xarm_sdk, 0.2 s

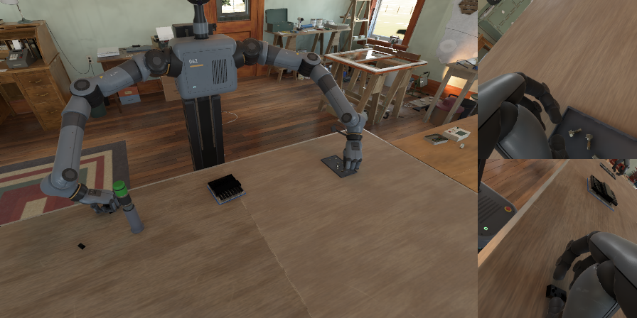R 407 -532 4, 0 0 -100, 7 100 0, 11, tips 17 27 108, 26 65 109, 6 44 74, -13 41 66. L 595 480 24, 0 -1 -100, -87 49 0, 5, tips 17 -31 108, 25 -61 109, 6 -44 75, -13 -40 67. Base. Camera 1181 -288 722, -74 30 -60, 38 92 -2
right.set_servo_cartesian([407.1, -531.8, 4.1, -179.9, -0.2, 176.1])
right.set_gripper_position(95)
right.move_thumb(16.9, 27.1, 107.9)
right.move_index(25.6, 65.0, 109.0)
right.move_middle(5.6, 43.7, 74.4)
right.move_ring(-13.1, 40.5, 66.5)
left.set_servo_cartesian([594.6, 480.2, 24.2, -179.9, -0.3, -119.5])
left.set_gripper_position(42)
left.move_thumb(17.1, -31.4, 107.6)
left.move_index(25.2, -61.3, 109.0)
left.move_middle(5.6, -44.0, 74.9)
left.move_ring(-13.1, -40.4, 66.8)
base.move(0.0, 0.0, 0.0)

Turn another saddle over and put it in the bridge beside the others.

right.set_servo_cartesian([406.6, -531.7, 18.0, -179.9, -0.2, 176.1])
right.set_gripper_position(100)
right.move_thumb(17.0, 27.0, 108.0)
right.move_index(25.0, 65.2, 109.0)
right.move_middle(5.6, 43.7, 73.8)
right.move_ring(-13.2, 40.6, 66.1)
left.set_servo_cartesian([594.8, 480.2, 24.1, -179.9, -0.3, -119.5])
left.set_gripper_position(39)
left.move_thumb(17.2, -31.5, 107.6)
left.move_index(25.0, -60.8, 109.2)
left.move_middle(5.6, -44.1, 75.0)
left.move_ring(-13.2, -40.4, 66.9)
base.move(0.1, 0.0, 0.0)
